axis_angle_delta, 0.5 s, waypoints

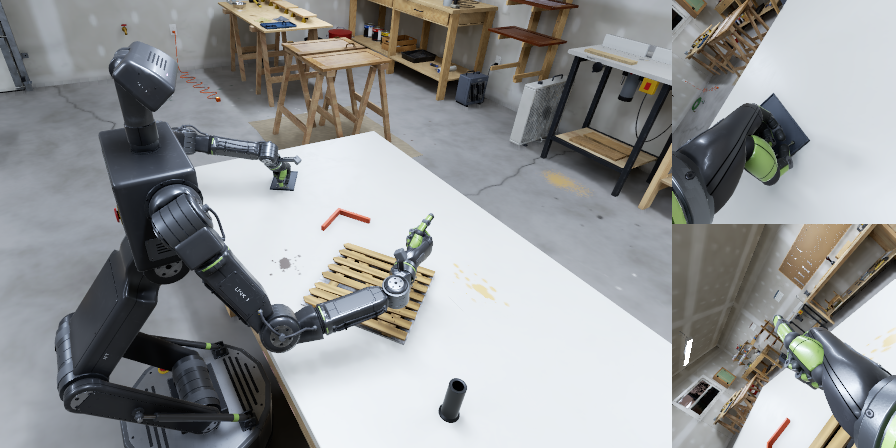R 618 -250 228, 25 96 11, 95 -27 14, 0, tips 68 93 79, 22 37 69, 6 32 59, -11 29 56, -27 38 69. L 532 411 10, 3 -3 -100, -66 -75 0, 0, tips 17 -37 106, 18 -58 108, 7 -43 74, -10 -40 66, -22 -39 59. Base. Camera -56 -1004 942, 41 70 -59, 88 -48 4

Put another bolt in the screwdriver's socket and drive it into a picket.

right position: 0.0 0.1 -0.9; rotation: -1.00 0.07 0.03 0.3; gripper: 0.0; thumb: -0.3 0.2 0.0; index: 0.1 0.2 -0.4; middle: 0.0 0.4 -0.3; ring: -0.1 0.2 -0.3; little: 0.0 0.1 -0.2
left position: 0.0 0.0 0.0; gripper: 0.0; thumb: 0.0 0.0 0.0; index: 0.0 0.0 0.0; middle: 0.0 0.1 -0.1; ring: 0.0 0.0 0.0; little: 0.0 0.0 0.0
base: 0.0 0.0 0.0
